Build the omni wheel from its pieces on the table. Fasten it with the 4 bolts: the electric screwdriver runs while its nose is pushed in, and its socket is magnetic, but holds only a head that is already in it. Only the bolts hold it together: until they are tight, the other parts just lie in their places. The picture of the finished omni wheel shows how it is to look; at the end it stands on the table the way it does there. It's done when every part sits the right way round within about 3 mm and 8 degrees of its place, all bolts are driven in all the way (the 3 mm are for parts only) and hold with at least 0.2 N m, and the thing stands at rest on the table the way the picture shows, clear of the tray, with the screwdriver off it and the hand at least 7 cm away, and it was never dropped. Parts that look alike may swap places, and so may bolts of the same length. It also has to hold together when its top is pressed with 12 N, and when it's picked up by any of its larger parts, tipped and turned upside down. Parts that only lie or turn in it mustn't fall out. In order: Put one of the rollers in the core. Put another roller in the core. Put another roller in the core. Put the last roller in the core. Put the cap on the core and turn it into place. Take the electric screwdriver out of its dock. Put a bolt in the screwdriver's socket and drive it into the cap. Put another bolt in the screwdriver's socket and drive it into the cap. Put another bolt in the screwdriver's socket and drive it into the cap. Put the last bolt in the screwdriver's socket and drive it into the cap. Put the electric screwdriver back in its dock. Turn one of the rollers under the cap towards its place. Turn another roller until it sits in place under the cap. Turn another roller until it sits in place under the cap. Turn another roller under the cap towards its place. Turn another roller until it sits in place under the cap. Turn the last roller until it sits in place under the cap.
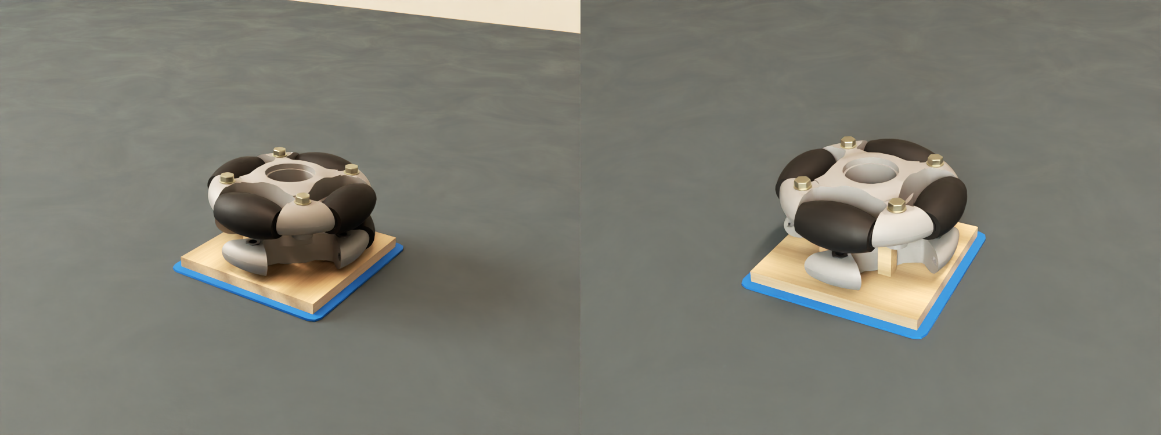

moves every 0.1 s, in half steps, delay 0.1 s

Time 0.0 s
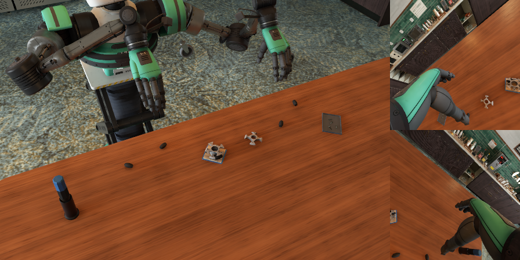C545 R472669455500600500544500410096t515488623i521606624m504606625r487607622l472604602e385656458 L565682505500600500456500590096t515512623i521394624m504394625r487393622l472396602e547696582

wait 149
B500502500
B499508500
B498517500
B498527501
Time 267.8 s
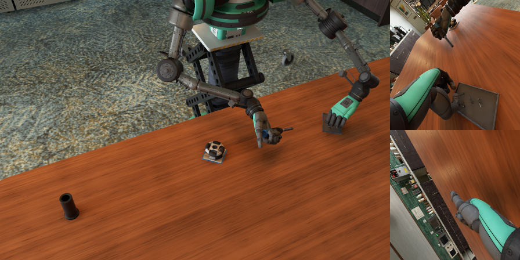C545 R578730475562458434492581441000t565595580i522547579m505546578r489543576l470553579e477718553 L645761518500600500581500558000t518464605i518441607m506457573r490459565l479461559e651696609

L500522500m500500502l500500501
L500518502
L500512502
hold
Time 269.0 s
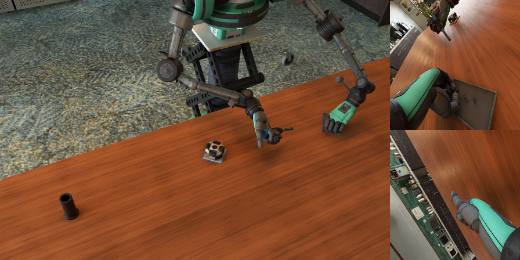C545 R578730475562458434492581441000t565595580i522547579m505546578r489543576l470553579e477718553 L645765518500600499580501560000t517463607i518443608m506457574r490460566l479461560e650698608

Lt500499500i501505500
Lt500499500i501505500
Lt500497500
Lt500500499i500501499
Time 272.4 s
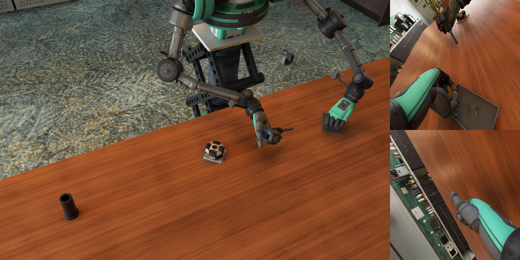C545 R578730475562458434492581441000t565595580i522547579m505546578r489543576l470553579e477718553 L640760517497600502566500575000t517461606i519449608m507455563r490457556l478458551e653697613

L450494490506440513500
L451496492504442518500
L453498494501442522500r500500499
L453498494497442525500
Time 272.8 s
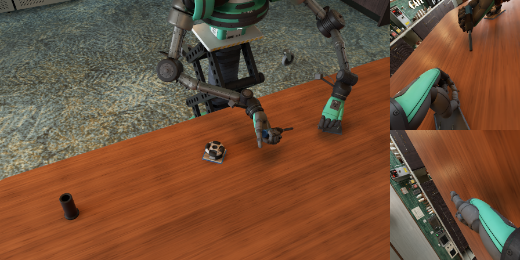C545 R578730475562458434492581441000t565595580i522547579m505546578r489543576l470553579e477718553 L629760515484599502529503596000t517461606i519449608m507455563r490457556l478458551e653699619

L453500496497444527500
L453500496497444527500
L453500496497444527500
L453500496497444527500
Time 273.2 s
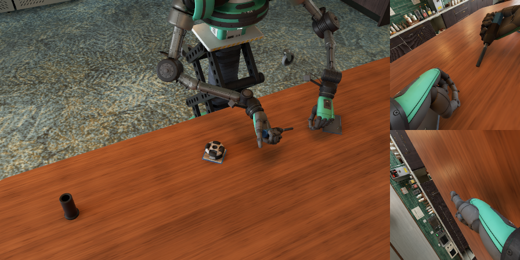C545 R578730475562458434492581441000t565595580i522547579m505546578r489543576l470553579e477718553 L619759513467594490487506599000t517461606i519449608m507455563r490457556l478458551e649706625

L453502498497444527500
L453500496497444525500
L455498494497448523500
L456496490499456520500
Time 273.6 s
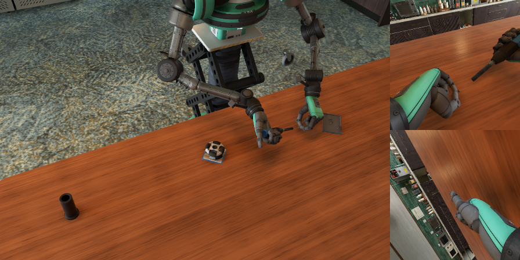C545 R578730475562458434492581441000t565595580i522547579m505546578r489543576l470553579e477718553 L609759512457586473449502586000t517461606i519449608m507455563r490457556l478458551e636717630

L464492487500472512500
L472488484t501491496
L482492488
Li502509493
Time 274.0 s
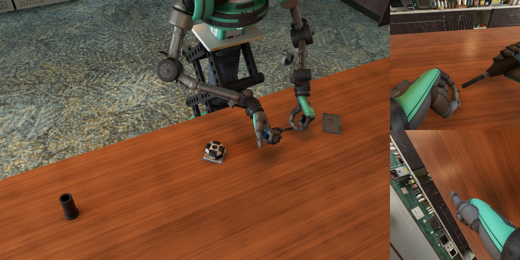C545 R578730475562458434492581441000t565595580i522547579m505546578r489543576l470553579e477718554 L603757508457584467439499579000t517460606i519449608m507455563r490457556l478458551e628721628

hold
L500498500
Lt501492496
hold
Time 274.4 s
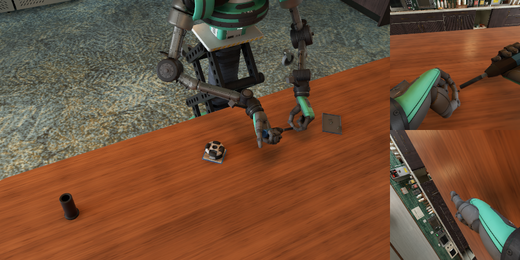C545 R578730475562458434492581441000t565595580i522547579m505546578r489543576l470553579e477718554 L602757508457584467439499579000t518460606i520448608m507455563r490457556l478458551e628721628

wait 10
R497502504
R495504509
R495504509
R501502506 L500498502
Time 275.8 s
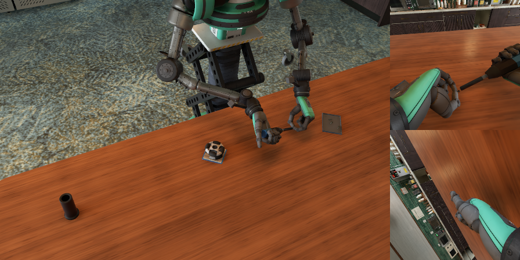C545 R577731476562458433492581442000t565595580i522547579m505546578r489543576l470553579e476719554 L602757508457584467439499579000t518460606i520448608m507455563r490457556l478458551e628721628

R505502505 Li502510492
R509502505
R507502505
R506500503
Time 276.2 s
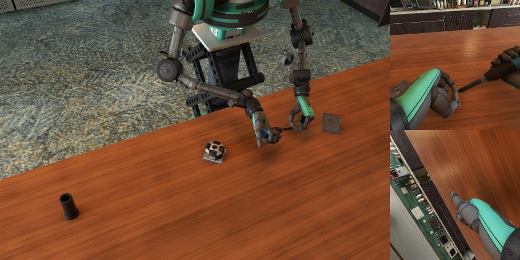C545 R578732477562458434492581441000t565595580i522547579m505546578r489543576l470553579e477719555 L603757508457584467439499579000t517460606i519448608m507455563r490457556l478458551e628721628

R506500503
R509500505
hold
R504500503
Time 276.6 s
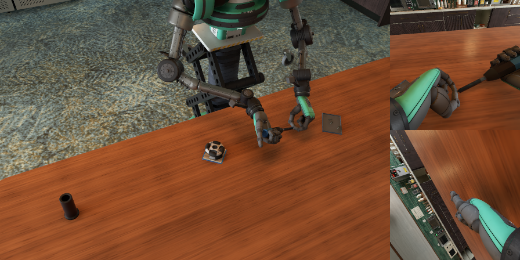C545 R579732477562458434492580441000t565595580i522547579m505546578r489543576l470553579e478719555 L603757509457584467439499579000t517460606i519448608m507455563r490457556l478458551e628721628

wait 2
Lt502493496
hold
R505502505
R507502505 L496496499
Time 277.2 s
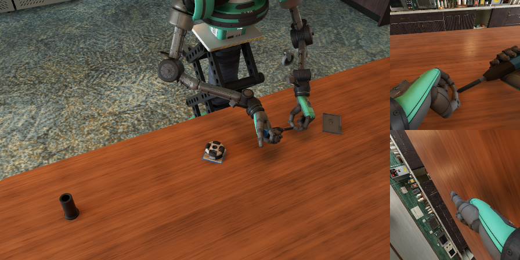C545 R579732477562458434492580441000t565595580i522547579m505546578r489543576l470553579e478719555 L603757509457584467439499579000t518461606i519448608m507455563r490457556l478458551e628721628

R507502507
hold
hold
R507502505
hold
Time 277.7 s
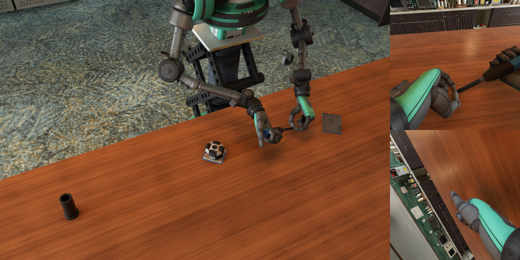C545 R580732477562458434492580441000t565595580i522547579m505546578r489543576l470553579e479719555 L603757509457584467439499579000t518461606i519448608m507455563r490457556l478458551e628721628

hold
hold
R505500505 Lt501493497
hold
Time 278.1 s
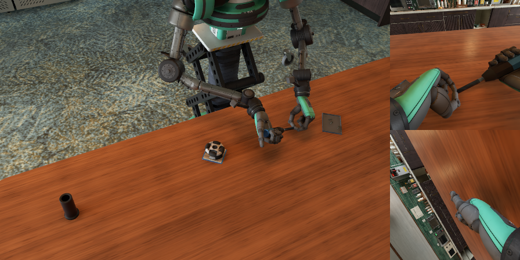C545 R580732477562458434492580441000t565595580i522547579m505546578r489543576l470553579e479720555 L603757509457584467439499579000t517461606i519448608m507455563r490457556l478458551e628721628

hold
R505502505
hold
R505502507
hold
R501498504
R496496501
R492496497
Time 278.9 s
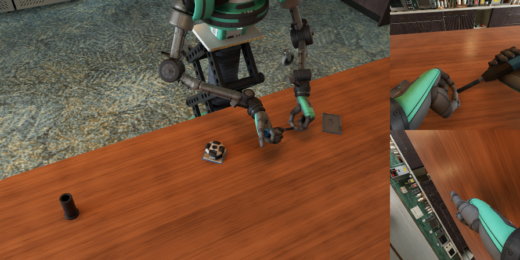C545 R580732477563458434492580441000t565595580i522547579m505546578r489543576l470553579e478719555 L603757509457584467439499579000t517461606i519448608m507455563r490457556l478458551e628721628

R489496495
R492498497
R496498499
hold
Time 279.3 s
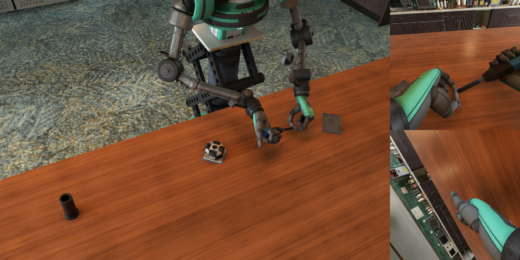C545 R578732477562458434492581441000t565595580i522547579m505546578r489543576l470553579e478719555 L602757508456584467439499579000t518461606i519448608m507455563r490457556l478458551e628721628

Li503510491
hold
Lt500495498i502508494
R502498500 Lt500498499i501503498
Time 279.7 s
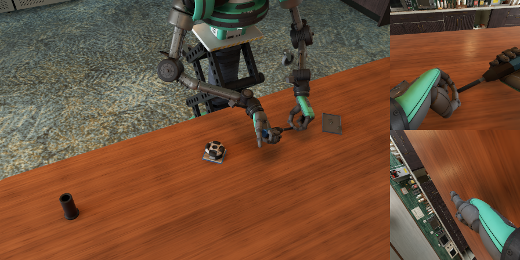C545 R578732477561458433492581442000t565595580i522547579m505546578r489543576l470553579e478719555 L602757508457584467439499579000t518461606i519448608m507455563r490457556l478458551e628721628

R504500501 Lt500501500i500499500
Lt500502500
L500500500t500503500i499498500
L498500500t500503500i499497500
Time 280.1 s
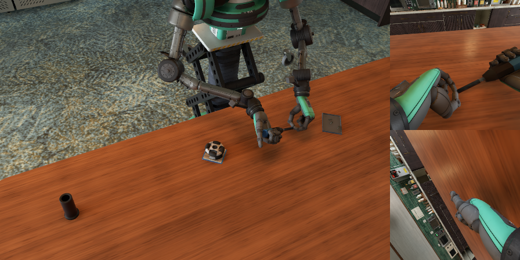C545 R579732477562458433492581441000t565595580i522547579m505546578r489543576l470553579e478719555 L603757508457584467439499579000t518462606i519448608m507455563r490457556l478458551e628721628

Lt500505500i499493500m500500502r500501501l500501501
Lr500501502l500500503
Lt500502500m500502507r500502506l501502505
R498498498 Lm500502508r500501504l501501503
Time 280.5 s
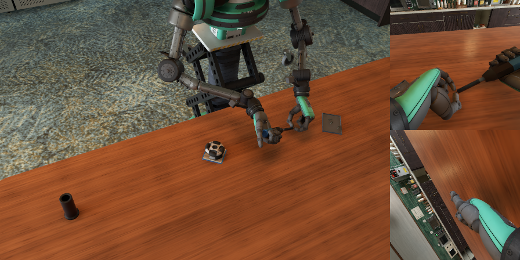C545 R579732477562458434492581441000t565595580i522547579m505546578r489543576l470553579e478719555 L602757508457584467439499579003t518467606i518441608m507455564r490458557l478459553e628721628

R496496499 Lt500499500m500501508r500503504l501502504
R494494499 Lm500500502r500502503l501501504
R494494497 Lm500500502r500501503
R493496495 Lm499499502
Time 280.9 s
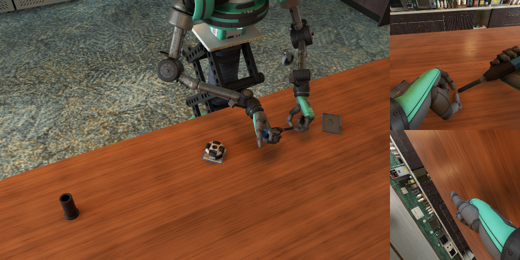C545 R578731477562458434492581441000t565595580i522547579m505546578r489543576l470553579e477719555 L602757508457584467439499579002t518466606i518440608m507457572r490461563l479461558e628721628

R491494493e493494491 Lm499500502r500499502l500500501
R489492491
R487492492 Lm500500501
R491494495
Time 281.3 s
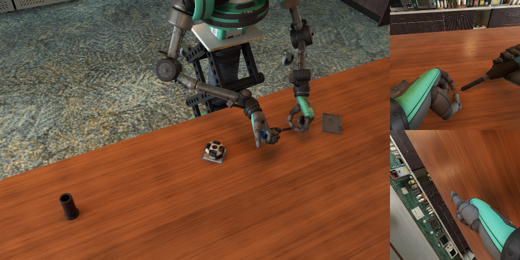C545 R576730475562458434492581441000t565595580i522547579m505546578r489543576l470553579e475718554 L602757508457584467439499579002t518466606i518440608m506457574r490460565l479461560e628721628

Lr500500501
hold
hold
hold
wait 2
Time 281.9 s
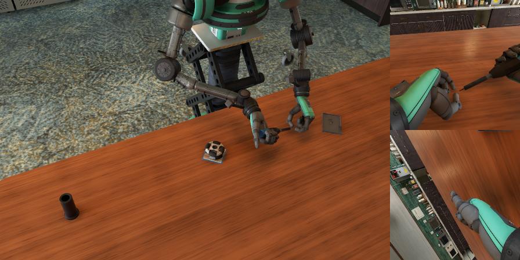C545 R575730475562458434492581441000t565595580i522547579m505546578r489543576l470553579e475718554 L602757508457584467439499579002t518466606i518440608m506457574r490460566l479461560e628721628

hold
hold
hold
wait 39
R492494501499500504500
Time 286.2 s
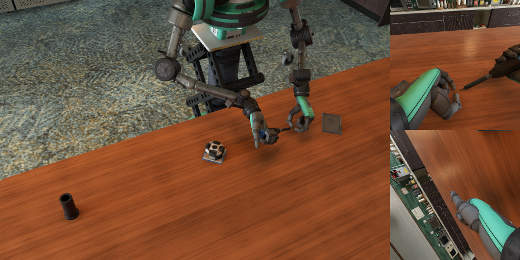C545 R575730475562458434492581441000t565595580i522547579m505546578r489543576l470553579e475718554 L602757508457584467439499579002t518466606i518440608m506457574r490460566l479461560e628721628

R476482499492502515500
R457468498483504526500
R439456496476504535500
R429448493473504542500 L492498497
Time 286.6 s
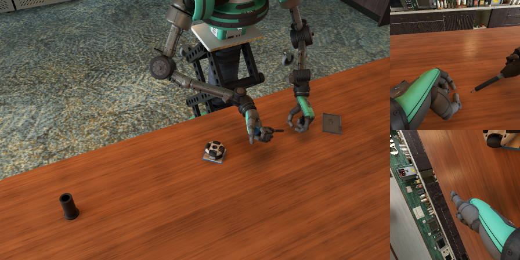C545 R567725474568462437477571433000t565595580i522547579m505546578r489543576l470553579e467714552 L602757508457584467439499579002t518466606i518440608m506457574r490460566l479461560e628721628

R427444493472506546500e431444481 L475496491498502502500
R427442493472506546500 L454494484497506504500t500501500i500499499
R427440493471506544500 L433492479497508506500e478504473
R425442496471506544500 L420488474497510506500t500502500i500498500
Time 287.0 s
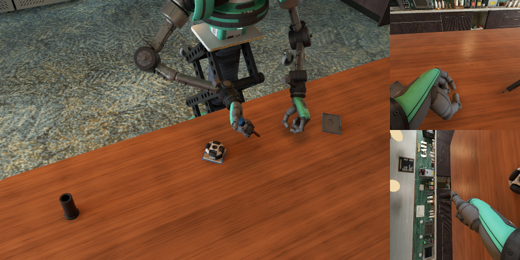C545 R552713473576474441455544422000t565595580i522547579m505546578r489543576l470553579e452701549 L593756505453582468442499581003t518466606i518439607m506457574r490460566l479461560e624722624

R425442494469504544500 L414484473497510506500
R429444493470504546500 L412482471495510507500t500503500i500498500
R431446495472506546500 L411482469495510507500e472500455
R439464498475506540500 L415484467495510507500t500502500i500498500e485490449
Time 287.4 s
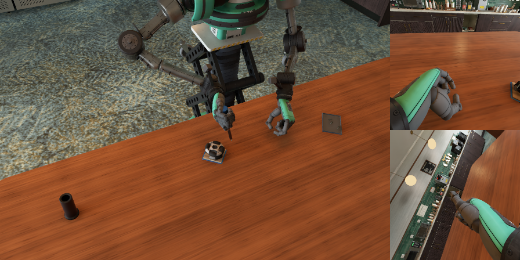C545 R536702472581488442443509418000t565595580i522547579m505546578r489543576l470553579e440682548 L574753499447579469448499586007t518469606i518437608m506457574r490460566l479461560e617723616

R453494498480504531500m500500497 L417484468497510506500
R469520496486502520500 L415486471497510508500t499502500i499498500
R486534498 L414488473495510509500
R496530501 L414488473495510507500t499502500i499498500e459494461
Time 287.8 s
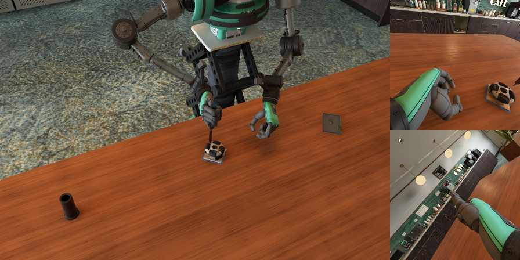C545 R529705471581495442442491419000t565595580i522547579m505546578r489543576l470553579e437677549 L556750492440575471455498589010t517471606i518435608m506457574r490460566l479461560e610722606

L414488473495510507500t500502500
L416494473497508506500e470480454
L424502476497508506500i500499500e485472449
R500498500500500502500 L443512479e492472455
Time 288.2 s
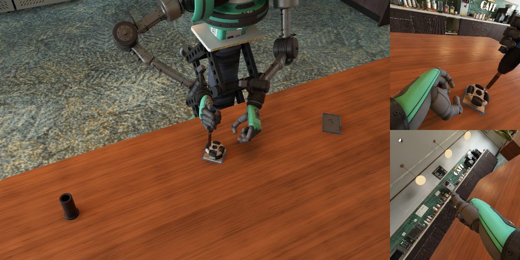C545 R529707471581494442442492419000t565595580i522547579m505546578r489543576l470552579e437679549 L536749486435571474462499592012t517472606i517434608m506457574r490460566l479461560e603717596

L460520485e491478465
L475518491
hold
hold
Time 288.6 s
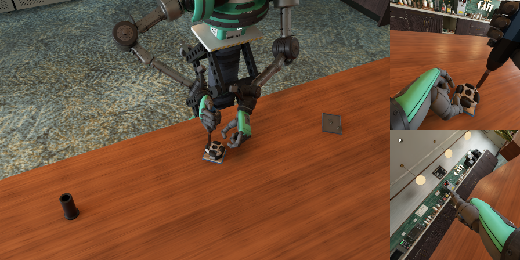C545 R529707471581495442442491419000t565595580i522547579m505546578r489543576l470552579e437679549 L531752484434571474462499592012t517473606i517433608m506457574r490460566l479461560e601715591

L502498500
hold
hold
hold
hold
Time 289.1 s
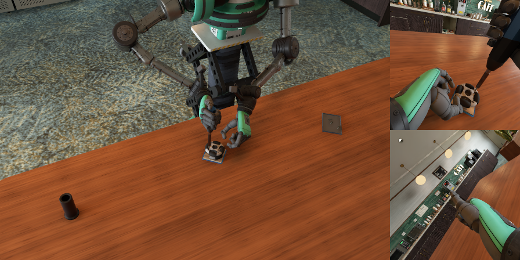C545 R529707471581495442442491419000t565595580i522547579m505546578r489543576l470552579e437679549 L532752484434571474462499592012t517473606i517433608m506457574r490460566l479461560e601715591

hold
hold
hold
hold
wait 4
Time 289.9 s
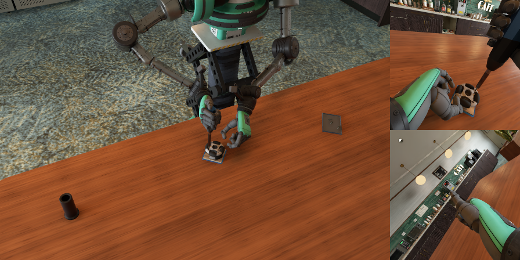C545 R529707471581495442442491419000t565595580i522547579m505546578r489543576l470552579e437679549 L532752484434571474462499592012t517473606i517433608m506457574r490460566l479461560e601715591

hold
hold
hold
hold
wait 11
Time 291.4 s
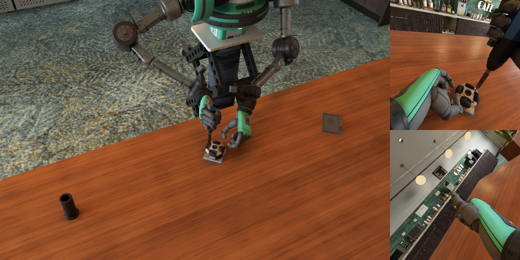C545 R529707471581495442442491419000t565595580i522547578m505546578r489543576l470552579e437679549 L532752484434571474462499592012t517473606i517433608m506457574r490460566l479461560e601715591

hold
hold
hold
hold
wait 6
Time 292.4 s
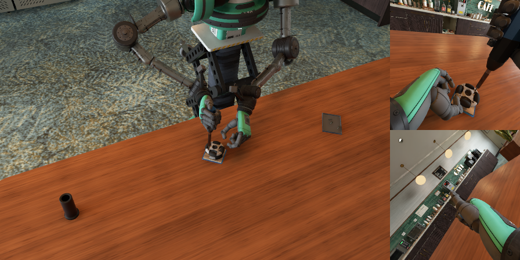C545 R529707471581495442442491419000t565595580i522547578m505546578r489543576l470552579e437679549 L532752484434571474462499592012t517473606i517433608m506457574r490460566l479461560e601715591

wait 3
R500504500
R497510496
R496510497
R498504498
R500504500
